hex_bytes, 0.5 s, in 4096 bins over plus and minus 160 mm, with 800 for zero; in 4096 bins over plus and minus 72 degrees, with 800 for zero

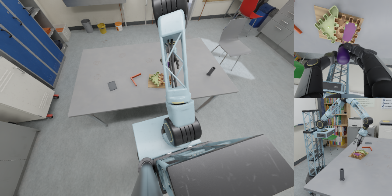R 190 669 718, -5 92 -39, 99 9 8, 27, tips 0 -26 175, 30 10 177, 0 24 177, -30 95 176. Base. Camera 877, 0 88 48, 100 0 0

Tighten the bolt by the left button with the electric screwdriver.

8887F56FC778A03809EC0800800800800800800800800800800800800800800800
